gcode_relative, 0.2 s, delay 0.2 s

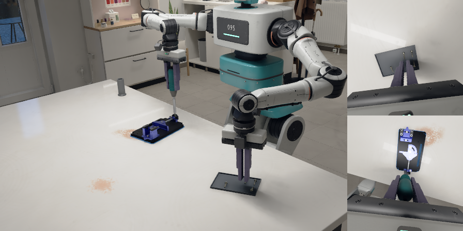R 373 -124 181, 0 0 -100, 26 -97 0, 35. L 464 441 39, 0 1 -100, -51 86 1, 9. Base. Camera 1173 1240 703, -46 -80 -38, -85 52 -6

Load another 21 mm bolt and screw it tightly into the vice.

T1 G91 G1 X0.3 Y-0.4 Z-3.8 A0.0 B0.0 C0.0 S25.2
T2 G91 G1 X0.0 Y0.0 Z0.0 A0.0 B0.0 C0.0 S8.8
